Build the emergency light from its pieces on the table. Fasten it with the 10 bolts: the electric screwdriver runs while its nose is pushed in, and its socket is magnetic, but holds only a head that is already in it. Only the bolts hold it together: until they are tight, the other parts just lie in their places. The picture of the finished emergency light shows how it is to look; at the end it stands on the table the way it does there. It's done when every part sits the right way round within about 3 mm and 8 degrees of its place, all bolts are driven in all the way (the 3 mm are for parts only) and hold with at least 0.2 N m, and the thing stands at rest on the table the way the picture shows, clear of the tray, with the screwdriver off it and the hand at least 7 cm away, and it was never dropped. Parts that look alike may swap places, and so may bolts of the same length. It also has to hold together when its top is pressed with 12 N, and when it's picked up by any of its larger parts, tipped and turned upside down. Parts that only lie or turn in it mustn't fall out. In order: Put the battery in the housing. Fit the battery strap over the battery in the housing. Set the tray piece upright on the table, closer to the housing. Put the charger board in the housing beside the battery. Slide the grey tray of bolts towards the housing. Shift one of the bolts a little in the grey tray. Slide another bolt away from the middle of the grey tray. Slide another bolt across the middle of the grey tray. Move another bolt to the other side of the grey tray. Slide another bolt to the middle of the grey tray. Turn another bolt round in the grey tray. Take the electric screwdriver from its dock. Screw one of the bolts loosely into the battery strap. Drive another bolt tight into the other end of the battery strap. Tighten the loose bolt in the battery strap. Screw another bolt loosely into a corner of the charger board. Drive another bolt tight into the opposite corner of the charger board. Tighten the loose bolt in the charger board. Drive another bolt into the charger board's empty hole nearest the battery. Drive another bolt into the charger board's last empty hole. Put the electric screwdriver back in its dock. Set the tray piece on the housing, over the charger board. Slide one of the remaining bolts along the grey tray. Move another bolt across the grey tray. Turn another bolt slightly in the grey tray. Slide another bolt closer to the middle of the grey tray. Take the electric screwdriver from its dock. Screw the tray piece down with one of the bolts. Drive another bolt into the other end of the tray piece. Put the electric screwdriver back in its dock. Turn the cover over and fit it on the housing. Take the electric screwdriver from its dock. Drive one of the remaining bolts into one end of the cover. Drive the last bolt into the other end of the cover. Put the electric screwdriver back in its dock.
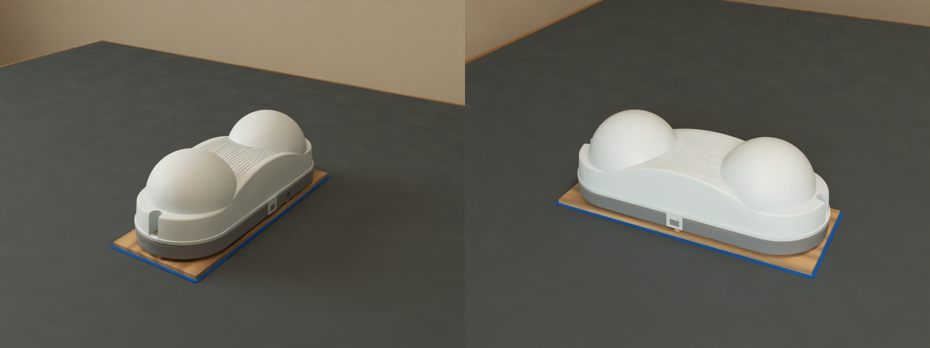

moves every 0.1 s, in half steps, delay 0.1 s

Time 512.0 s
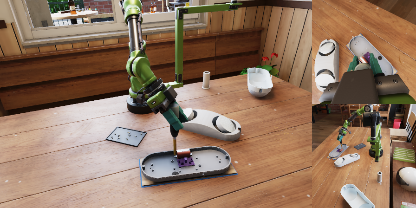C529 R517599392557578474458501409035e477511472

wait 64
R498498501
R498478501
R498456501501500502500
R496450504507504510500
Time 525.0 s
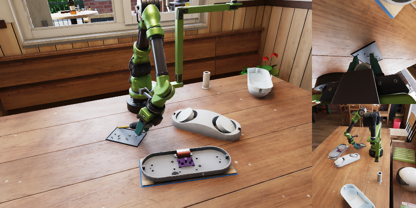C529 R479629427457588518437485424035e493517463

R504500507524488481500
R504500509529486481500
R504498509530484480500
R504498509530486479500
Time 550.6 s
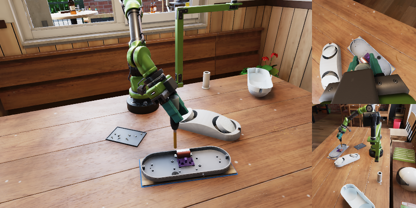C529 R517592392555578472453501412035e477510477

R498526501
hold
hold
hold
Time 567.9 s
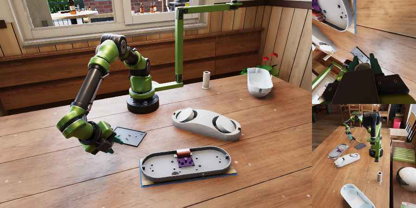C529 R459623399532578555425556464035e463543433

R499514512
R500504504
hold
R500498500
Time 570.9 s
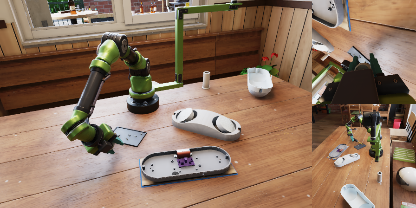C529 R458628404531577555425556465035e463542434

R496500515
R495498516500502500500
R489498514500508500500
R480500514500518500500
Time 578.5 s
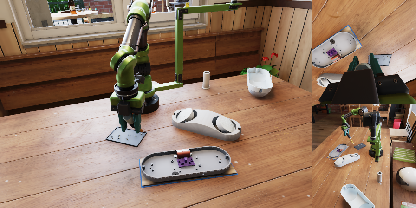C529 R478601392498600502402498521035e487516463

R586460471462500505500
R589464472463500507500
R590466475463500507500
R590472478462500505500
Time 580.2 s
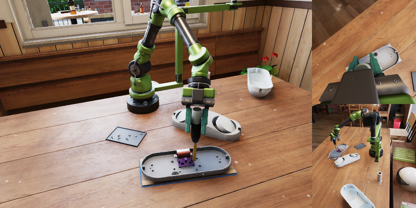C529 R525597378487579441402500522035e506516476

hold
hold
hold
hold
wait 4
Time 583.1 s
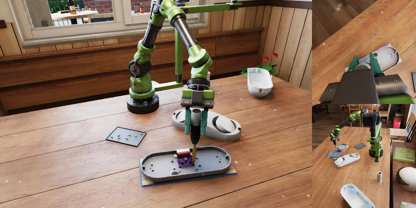C529 R525598378487579441402500522035e507516476

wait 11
R500502500
R500504500
R500504500
R500504500
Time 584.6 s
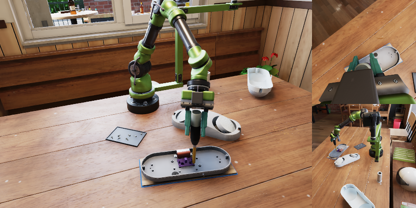C529 R525599377487579441402500522035e507516475

hold
hold
hold
hold
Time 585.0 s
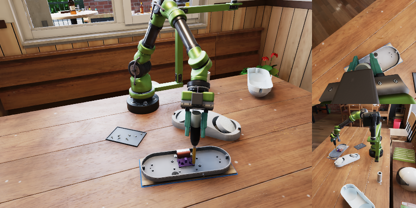C529 R524599378487580441402500522035e507516475

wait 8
R500500500
R500504500
R500506500
R500508500
R501510502
R501510502
hold
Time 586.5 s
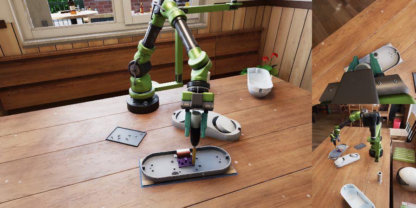C529 R525600378487579441402500522035e507517475

R500508500
hold
R500508500
hold
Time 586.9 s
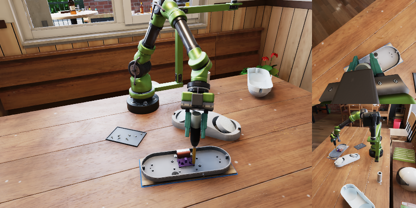C529 R525600378487580441402500522035e507517475

hold
hold
hold
hold
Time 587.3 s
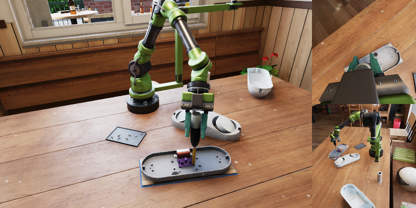C529 R525600377487580441402500522035e508517475

R500502500
R500500500
R500500500
R501500502
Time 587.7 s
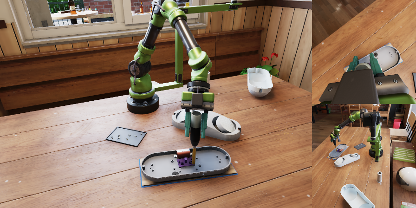C529 R525600377487580441402500522035e507517475

hold
R500500500
hold
hold
hold
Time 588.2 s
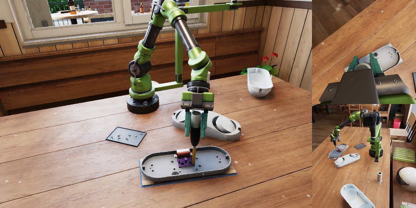C529 R524600378487579441402500522035e507517475

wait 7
R503498501499496498500
R504498503499490498500
R503494501
R503490501500498500500
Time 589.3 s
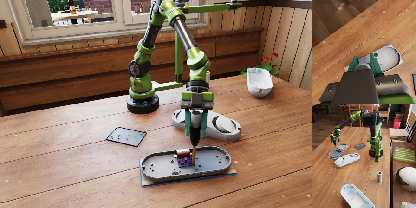C529 R525600378489579440402500518035e506516476

R500488500
hold
hold
hold
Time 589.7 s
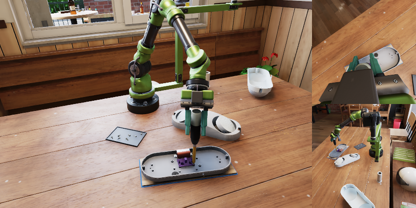C529 R525598378490579440402500517035e505516476

R500500500
hold
hold
hold
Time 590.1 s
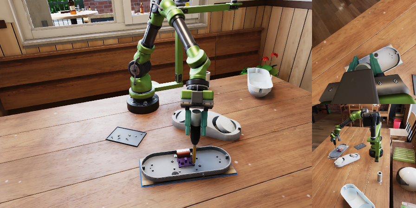C529 R525599378489579440402500517035e506516476

hold
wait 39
R500496500
R496480502502500499500
R490458503504498500500
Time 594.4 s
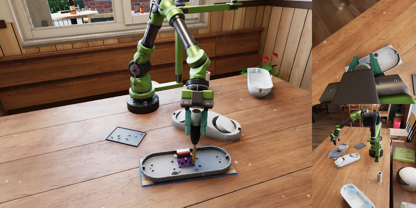C529 R525598378489579440402500517035e506516476

R473460504515494504500
R456476506529490505500
R446496509537486506500
R446512509541484506500
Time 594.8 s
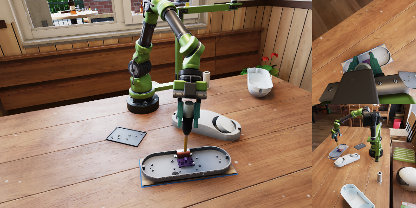C529 R519591379490586449401496513035e499513475

R450526511543482510500
R451534513542482513500
R453538519541482515500
R455540522539482516500
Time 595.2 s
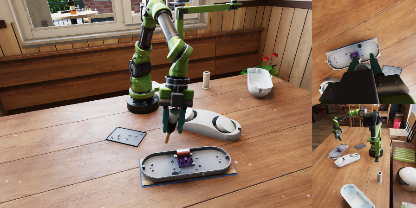C529 R506597382487597481401486496035e497516466

R458544528537484520500
R460546531536484522500
R462550537535482525500
R463554543532482529500
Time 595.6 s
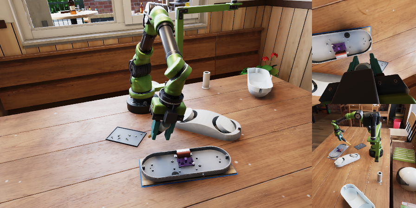C529 R497607388473596506406475477035e499522457

R467558546528482529500
R470558544523484524500
R475550539518490518500
R476542532510494511500
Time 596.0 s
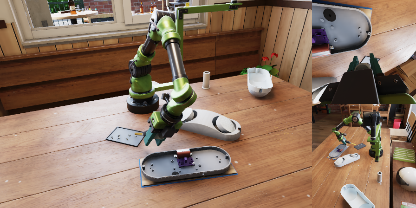C529 R490620398453586520416464460035e505528452

R481534525
R487526518
R492512511
R497502504
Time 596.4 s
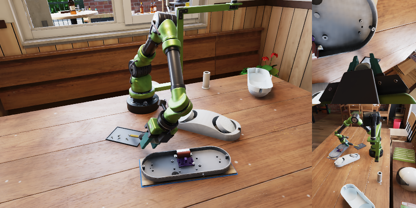C529 R486627403450584521418462457035e506530451

hold
R500498500501500502500
hold
hold
hold
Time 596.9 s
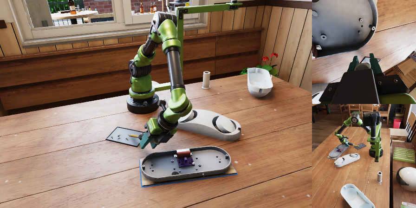C529 R486627403450584521418462457035e506530451

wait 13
R500502500
R498506501
R496508504
R495504507
R495500507
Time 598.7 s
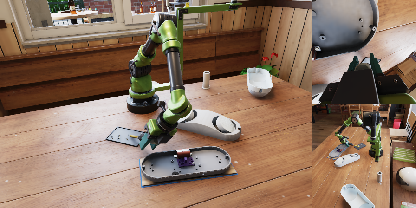C529 R485629403450584521418462457035e506530450

R493498508
R491498509
R490498512
R489498514
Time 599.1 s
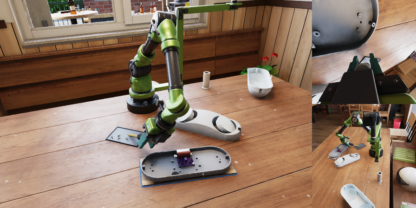C529 R484629405450584521418462457035e506529451

R489500514
R488500512
R487498515
R487498515
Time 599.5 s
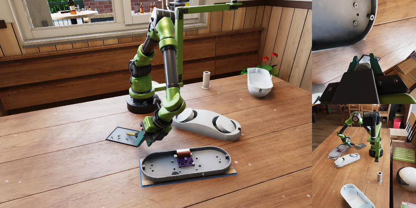C529 R481629408450584521418462457035e505527453

R489500514502502499500
R489500514
R487498515
R487498515
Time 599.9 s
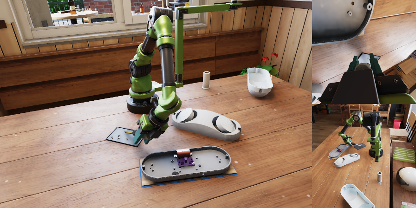C529 R479629412450584522418462458035e503526454

R487498515
R493498517501496502500
R501500524501486502500
R509500531500478500500
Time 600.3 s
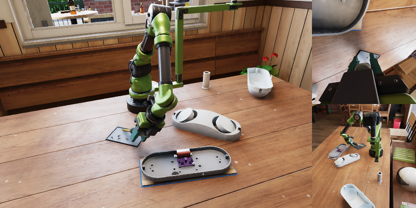C529 R476629415450584521418462457035e502524456

R512498534500472500500
R509498531500476500500
R503498523502486499500
R498498514502494499500
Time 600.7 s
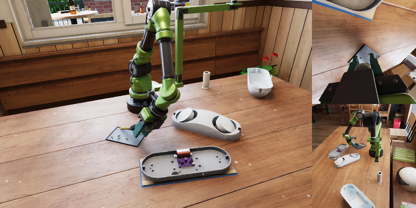C529 R478629422447584511428462443035e502519463

R496500509
R497500508502496499500
R503500514505490497500
R507500514510486493500
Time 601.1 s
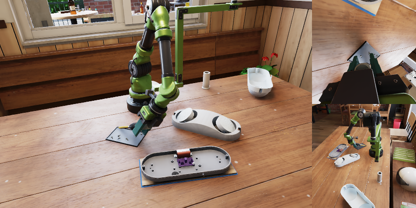C529 R477629425446584510430463439035e501518465

R505500511516486488500
R503500510523488484500
R503500510527488482500
R503500510529486481500
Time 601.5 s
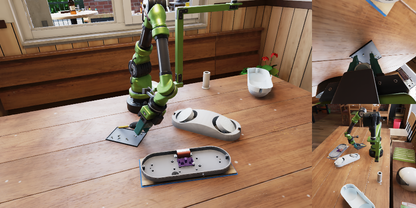C529 R479629427453587513435476428035e498517466

R503502510530486480500
R503500510531486482500
R503500510531486482500
R503500510530484480500
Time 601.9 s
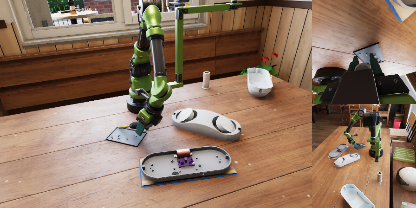C529 R480629428463589525442498419035e494517462

R503498510530484480500
R504498507522490485500
R502498504510496493500
hold
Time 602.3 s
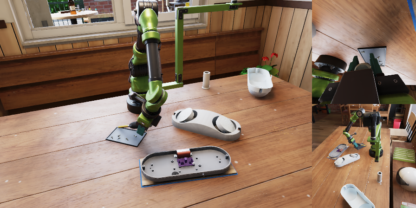C529 R481629430472587541454526415035e491520457

R500500500
hold
hold
hold
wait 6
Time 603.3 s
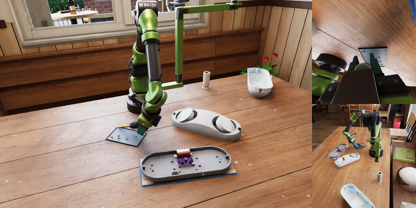C529 R481629430472586542455527415035e491520456

hold
R502496499
R503490496
R503488483
R501492470
R501494466
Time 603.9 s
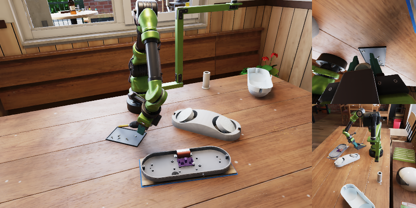C529 R481627429472586542455527415035e491520457

R504496467
R504498480
hold
hold
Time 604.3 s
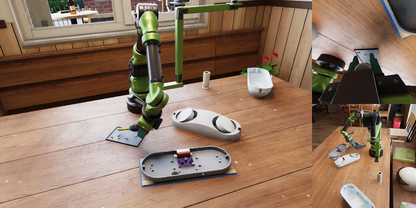C529 R482627422472586542455527415035e491522453

R500498500
hold
hold
hold
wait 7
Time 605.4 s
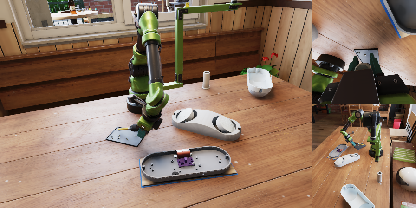C529 R482626422472586542455527415035e491522453

hold
hold
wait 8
R500496500
R504478496499500498500
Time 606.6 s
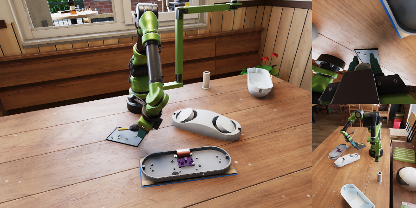C529 R482626422472586542455527415035e491522453

R512454488498500496500
R526438471496502487500
R539430458491502473500
R547430450485504465500
